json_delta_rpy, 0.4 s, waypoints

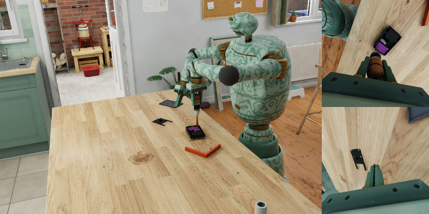R 456 -237 830, 47 25 -85, -76 -38 -53, 2. L 433 22 929, 0 -1 -100, 97 25 0, 35. Base. Camera 1096 1550 1566, -26 -89 -37, -95 31 -6

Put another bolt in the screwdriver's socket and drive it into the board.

{"right": {"position": {"x": 16.7, "y": 57.9, "z": 4.7}, "rotation": {"roll": -14.7, "pitch": -13.8, "yaw": 26.2}, "grip": 0.00}, "left": {"position": {"x": 0.6, "y": -0.1, "z": -3.5}, "rotation": {"roll": -0.1, "pitch": 0.4, "yaw": 0.0}, "grip": 0.00}, "base": {"forward": 0.0, "left": -0.2, "turn_left": 0.0}}
